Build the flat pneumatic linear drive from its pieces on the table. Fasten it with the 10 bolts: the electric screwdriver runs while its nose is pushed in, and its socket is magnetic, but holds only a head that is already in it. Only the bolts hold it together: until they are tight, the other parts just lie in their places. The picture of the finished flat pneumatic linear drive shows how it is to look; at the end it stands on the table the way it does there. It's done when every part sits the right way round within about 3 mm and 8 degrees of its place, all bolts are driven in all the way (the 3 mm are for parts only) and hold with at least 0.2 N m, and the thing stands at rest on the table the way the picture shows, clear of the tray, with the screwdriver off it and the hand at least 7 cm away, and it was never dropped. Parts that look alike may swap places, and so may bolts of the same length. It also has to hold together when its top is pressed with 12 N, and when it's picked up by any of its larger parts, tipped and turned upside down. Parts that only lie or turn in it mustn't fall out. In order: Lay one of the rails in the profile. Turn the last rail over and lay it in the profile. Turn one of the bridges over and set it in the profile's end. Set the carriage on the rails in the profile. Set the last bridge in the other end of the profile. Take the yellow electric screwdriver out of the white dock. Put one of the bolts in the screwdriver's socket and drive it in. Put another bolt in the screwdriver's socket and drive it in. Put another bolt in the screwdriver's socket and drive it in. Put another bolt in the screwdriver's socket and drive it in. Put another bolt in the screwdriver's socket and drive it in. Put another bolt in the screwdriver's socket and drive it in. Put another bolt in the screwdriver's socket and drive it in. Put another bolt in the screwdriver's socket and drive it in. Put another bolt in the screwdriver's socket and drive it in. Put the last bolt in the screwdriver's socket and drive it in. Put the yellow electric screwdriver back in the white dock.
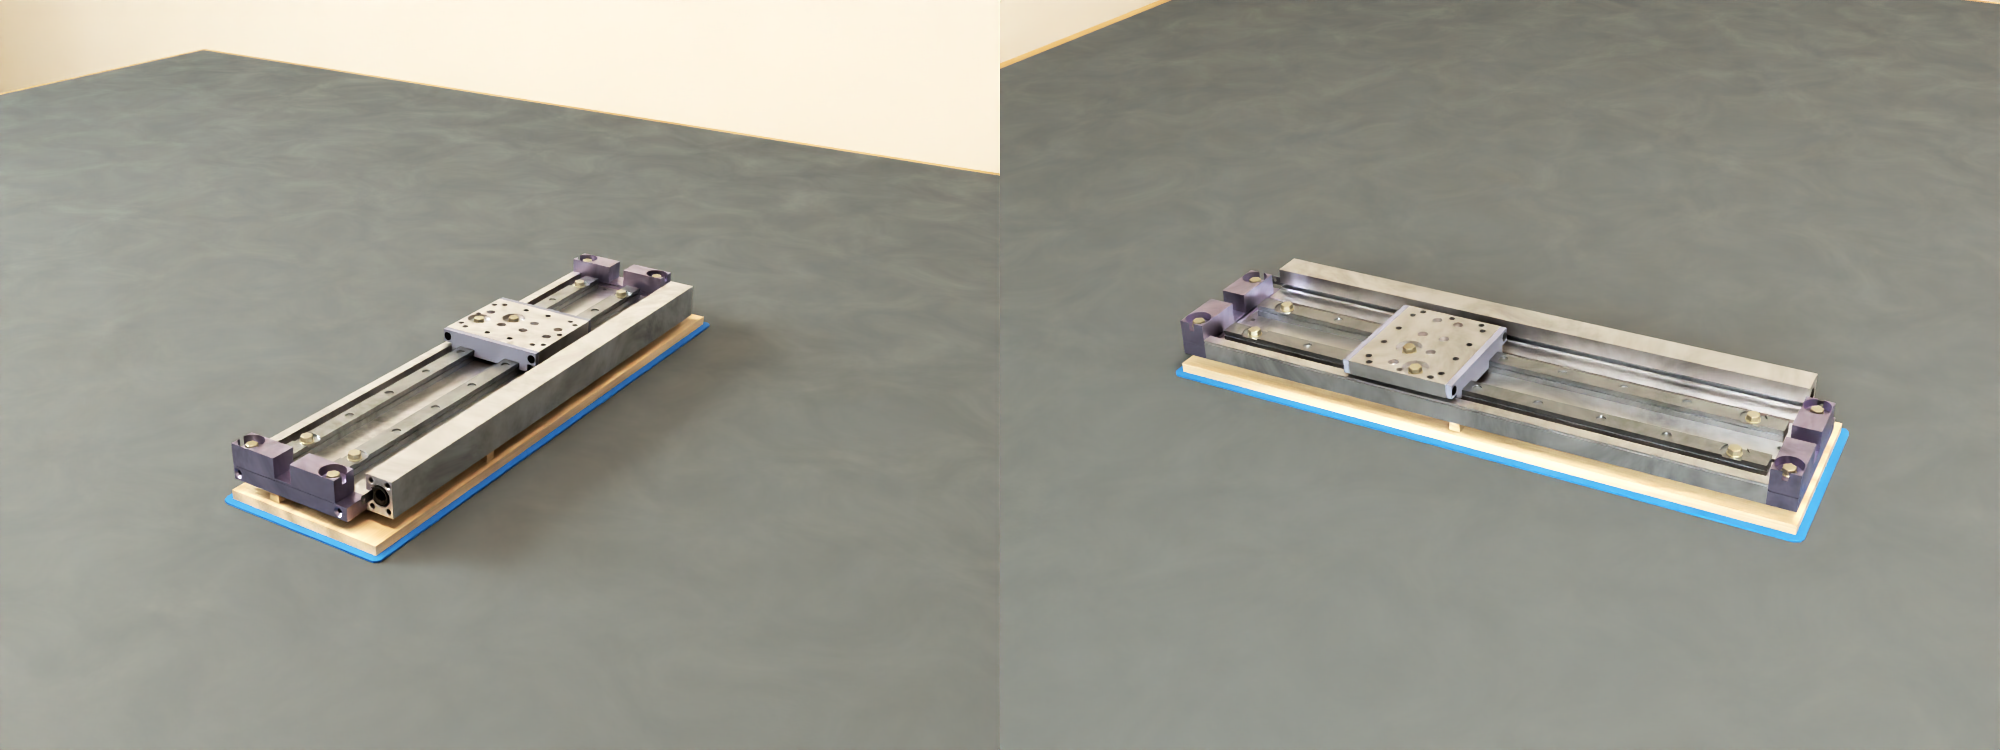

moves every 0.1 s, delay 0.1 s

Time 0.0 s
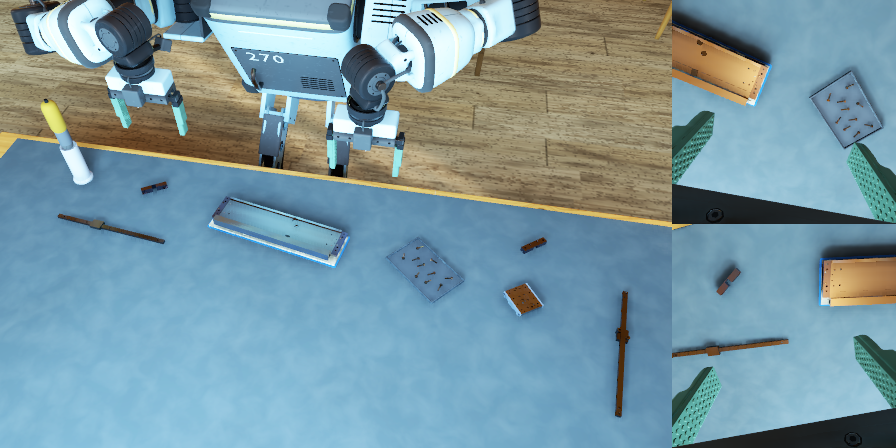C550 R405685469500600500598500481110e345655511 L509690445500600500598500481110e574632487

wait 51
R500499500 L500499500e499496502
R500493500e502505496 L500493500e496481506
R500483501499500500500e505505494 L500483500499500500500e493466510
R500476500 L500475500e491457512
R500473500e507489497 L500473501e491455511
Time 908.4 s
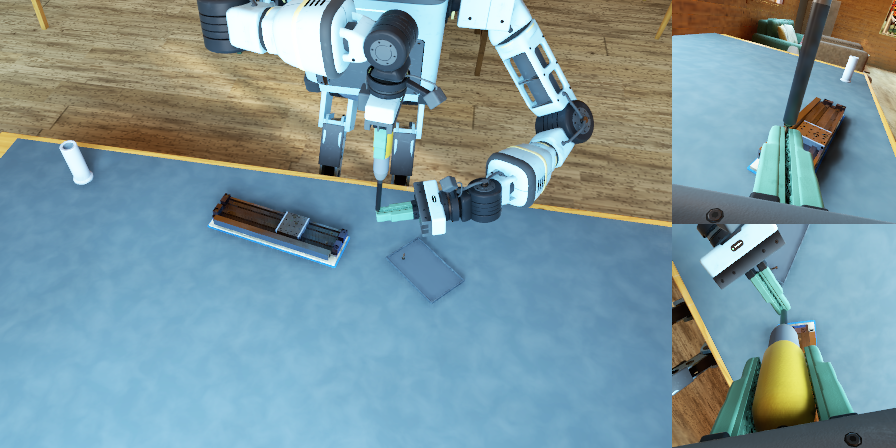C550 R517673440499600499469499405034e449629475 L516718440401512493493502600001e624709500

R500500501500526499500 L500499502
R500500501500526499500 L501499502
R500500500500525500500 L501499501
R500500500500525500500 L502499500
R500500500500525500500 L502499498
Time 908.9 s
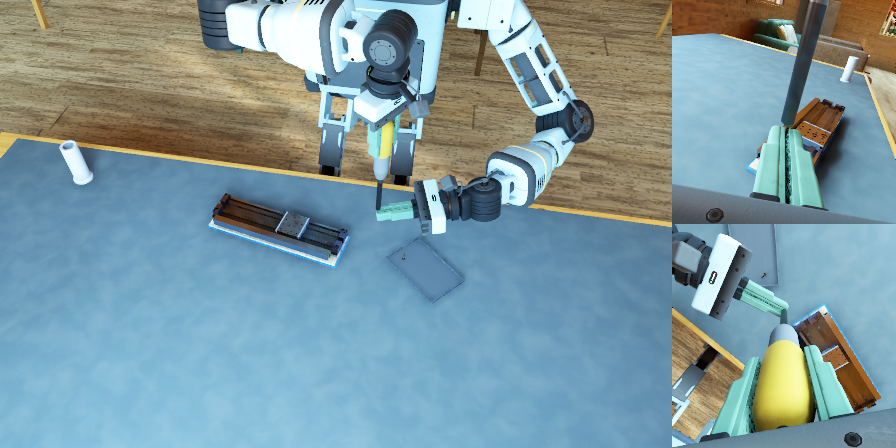C550 R517673440500600500429500430034e449628475 L516718440401512492493502600001e624709500

R500500500500525500500 L501499497
R500500500500525500500 L498500498
R500500500501525500500 L498500500
R501500500501525500500 L498500501
R501500500501525499500 L499500502
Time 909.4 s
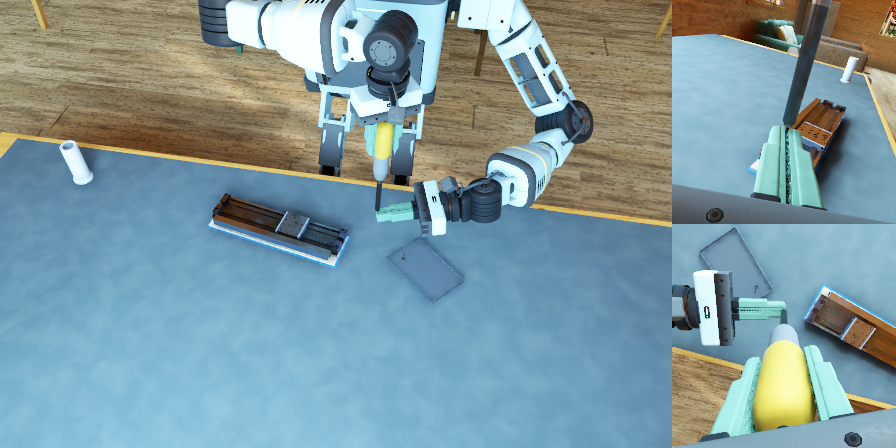C550 R516673440499600500404499470034e449627475 L516717440401512492493502600001e623709500

R501500501500525499500 L500500502
R501500501500526499500
R501499500499525499500 L500499501
R501499500500525499500e499494502 L501499501
R500499500500525499500 L500499500
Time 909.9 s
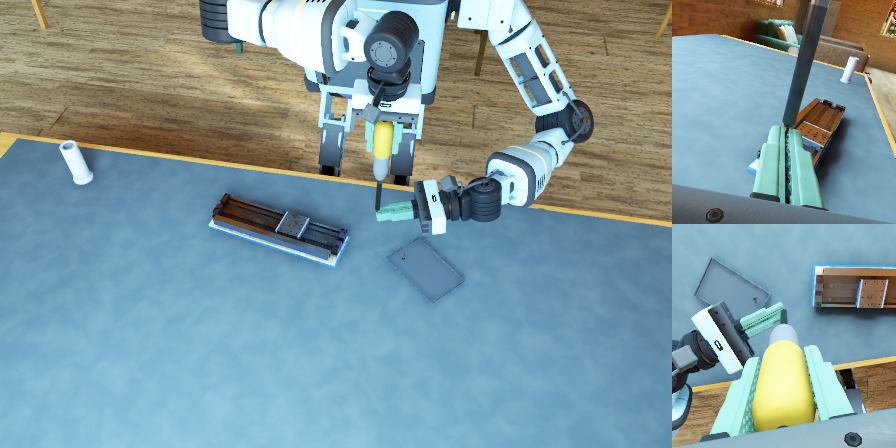C550 R517673440499600501403499522034e449625476 L516717440401512492492502600001e624709500

R500499500499525499500
R500499500499525499500
R500498500500523499500
R500498499500514499500
hold
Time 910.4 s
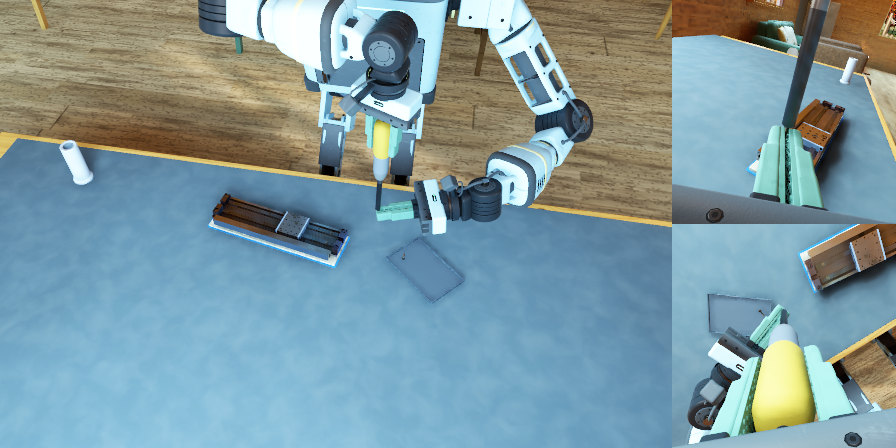C550 R517673440500600500419500559034e449623477 L516717440401512492493502600001e623709500

hold
hold
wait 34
L500501500500500500514
L500501500500500500510
hold
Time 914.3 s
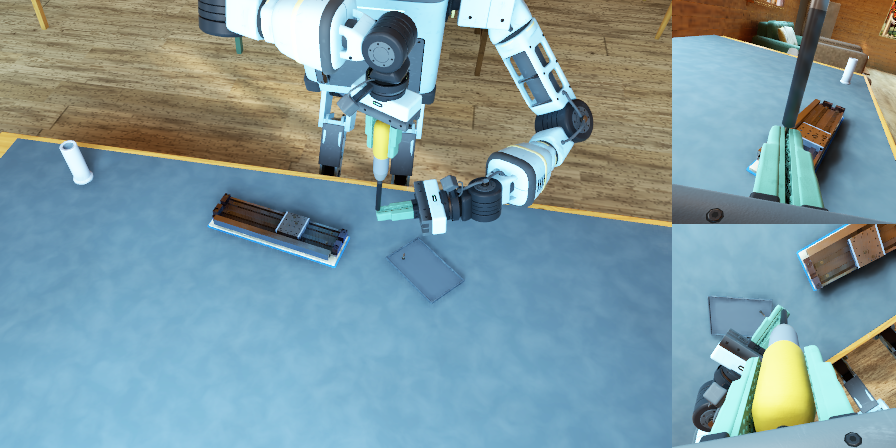C550 R517673440500600500419500559034e449623477 L516717440401512492492502600007e623709500

R500499501
hold
L502499500
L505500500500500499500
L508503501503500496500
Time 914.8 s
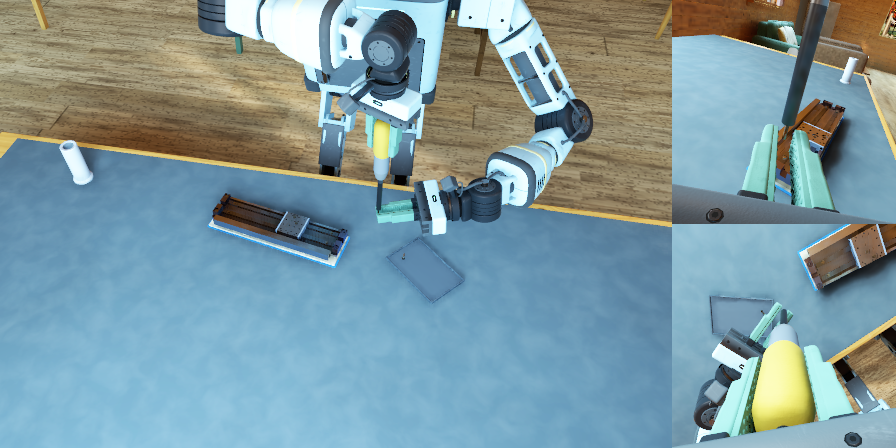C550 R517673440501600500419501559034e449623477 L516717440401512492492502600011e623709500

R499500501 L510506501507499493500
R496504503 L510510500512497488500
R492509505 L509513500517495484500
R486514507 L507514499520493481500
R483517508 L506514498520492479500
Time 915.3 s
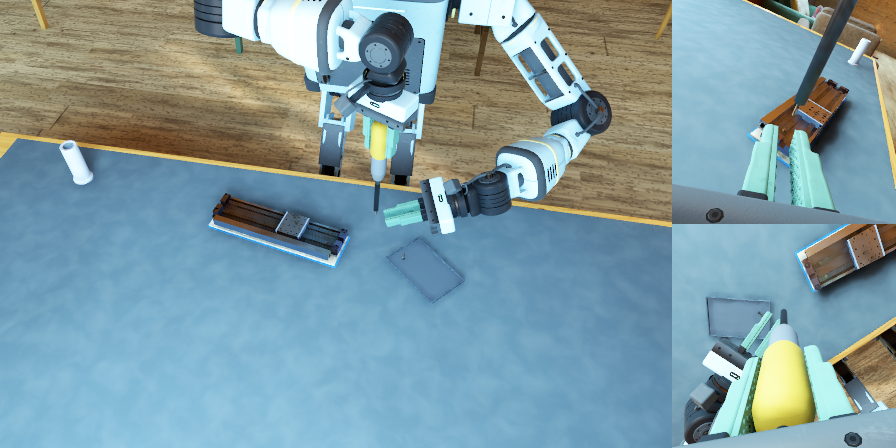C550 R515675441500600500419500559034e446624477 L521722440405530492487486598011e630699496

R480520511 L506514498520490479500
R478524515 L506514499520488478500
R477526516 L506515500520486477503
R480526512 L507515500519484475500
R485525509 L508516499518481475495
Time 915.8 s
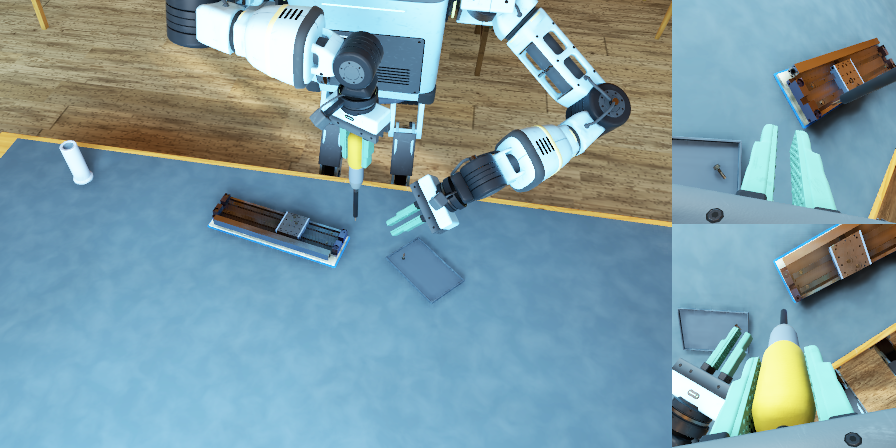C550 R503689448501600500419501559034e430630477 L525730440429570494454461580014e629687482

R491522506 L509516499517479474500
R495516503 L510515499515477474500
R498510501e499502500 L510514499512476474500
R500505500 L509514500510477475500
R500501500 L507514500508478476500
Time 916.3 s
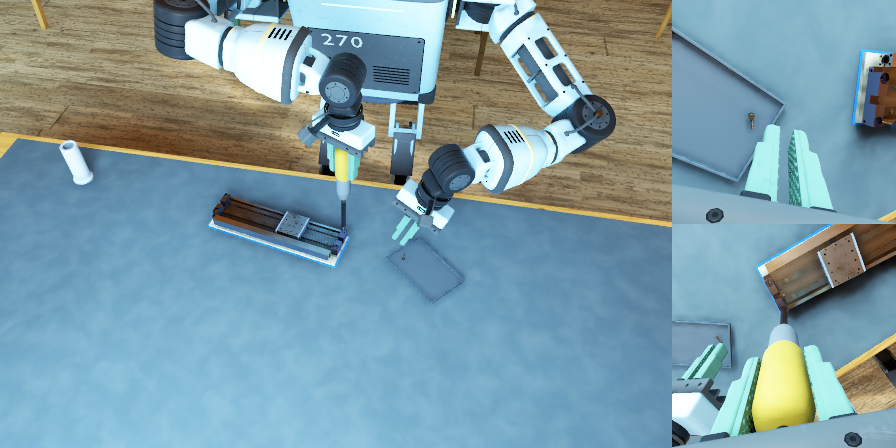C550 R499698450500600500419500559034e428633478 L529738439466594496416472546009e618687473

L506514500505481479500
L504512500503486485500
L503511500501491491500
L502509501501496495500
L501506501
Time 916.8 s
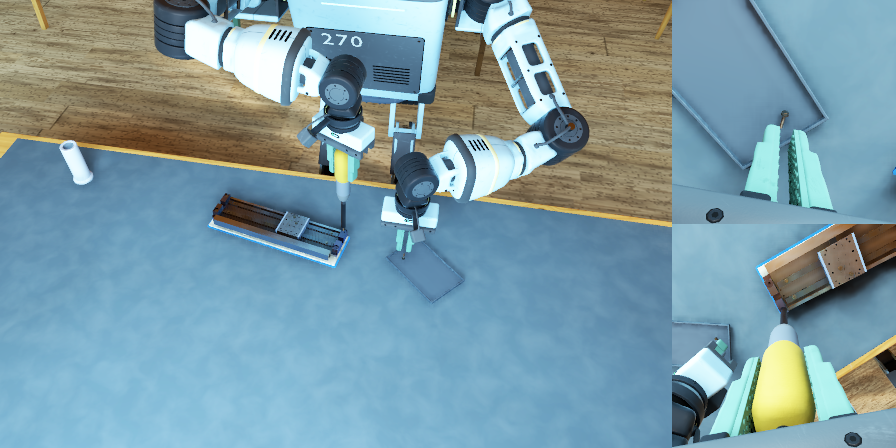C550 R499699450500600500419500559034e428633478 L532745439500600500401500515009e605689467

hold
L500501500
hold
hold
hold
hold
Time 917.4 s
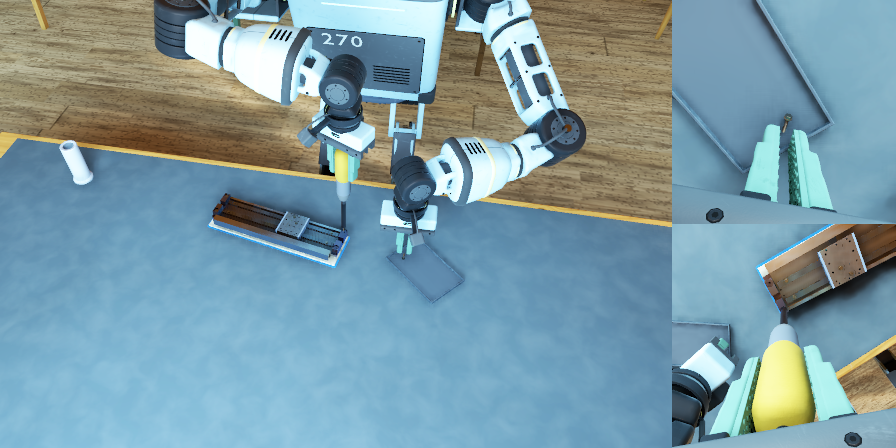C550 R499699450500600500419500559034e428633478 L532746439500600501401500515009e604690467

hold
hold
hold
hold
hold
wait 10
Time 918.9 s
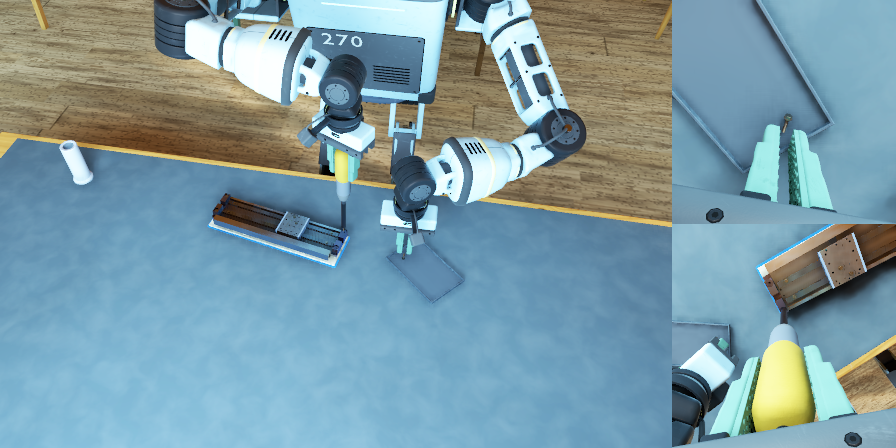C550 R499699450500600500419500559034e428633478 L532746439500600501401500515009e604690467

hold
hold
hold
hold
hold
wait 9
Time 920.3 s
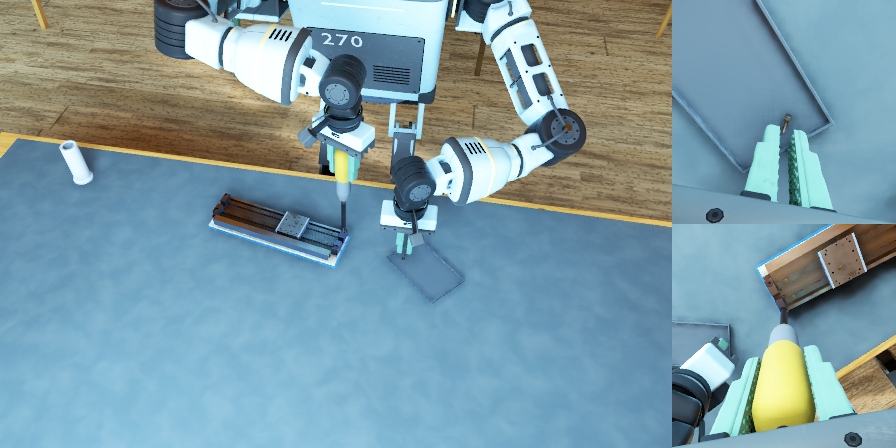C550 R499699450500600500419500559034e428633478 L532746439500600501401500515009e604690467

hold
hold
hold
hold
hold
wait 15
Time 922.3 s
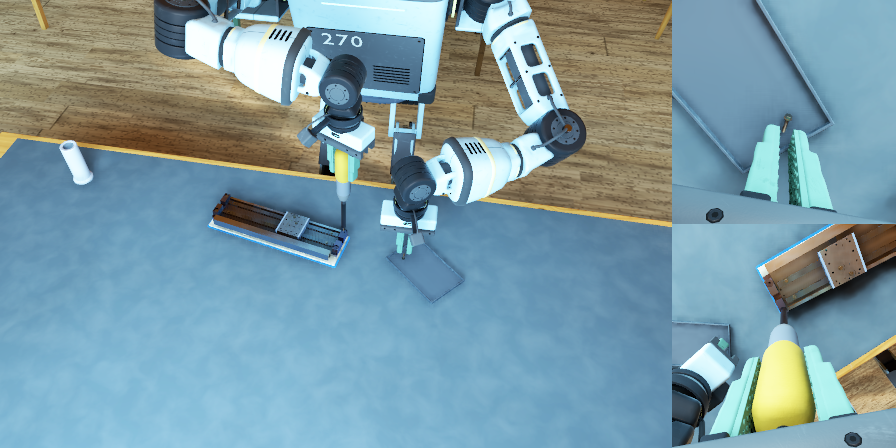C550 R499699450500600500419500559034e428633478 L532746439500600501401500515009e604690467

hold
hold
hold
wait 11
L500500500500500500491
R500502500 L498500497
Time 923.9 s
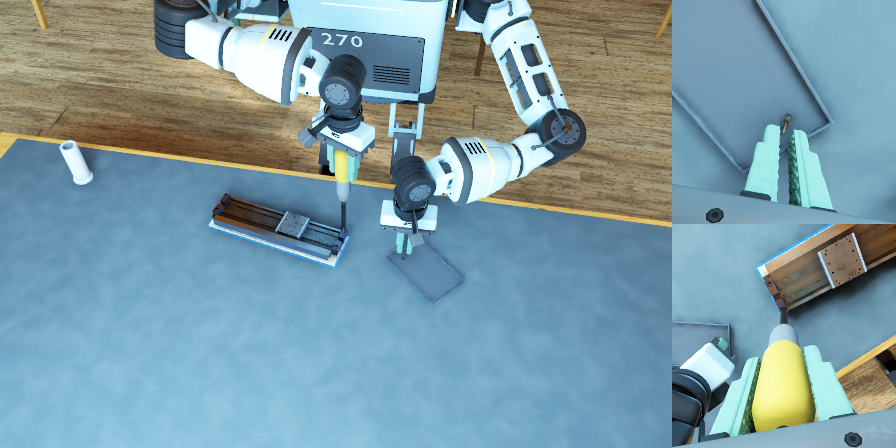C550 R499699450500600500419500559034e428633478 L532746439500600501401500515009e604690467

R500504500 L497501494500499500500
R500504500 L497502492500498500500
R501502500 L498504492
R501501499 L499504495
L500504498
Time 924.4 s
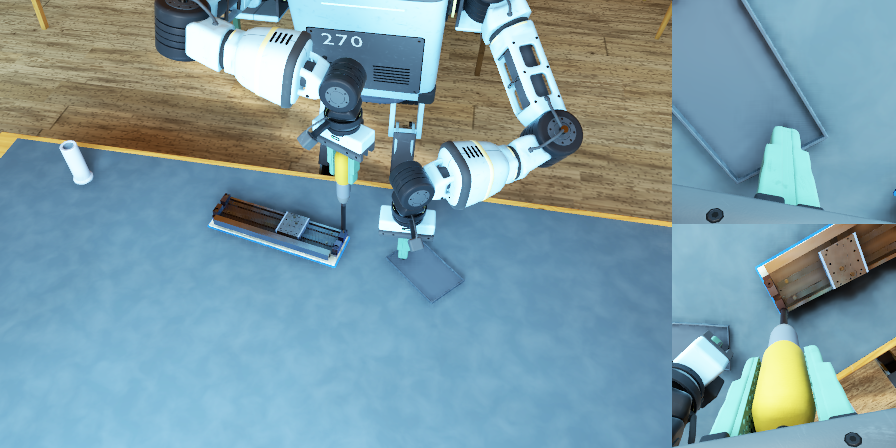C550 R499700450500600500419500559034e428634477 L531748436500600501401500513000e602690466

L501502498
R501500500 L503501496
R502500501 L505501494
R501500502 L506501493
L505500495
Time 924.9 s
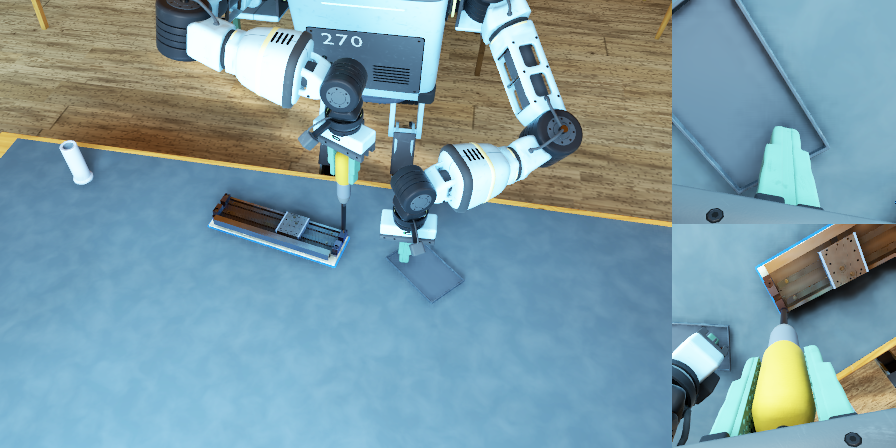C550 R500700450500600500419500559034e428634477 L533748434500600501401500514000e603689466

R498499500 L503498497
L502496502
R499498499 L501494506499500500530
R500499499 L500496509
R501499499 L500498509
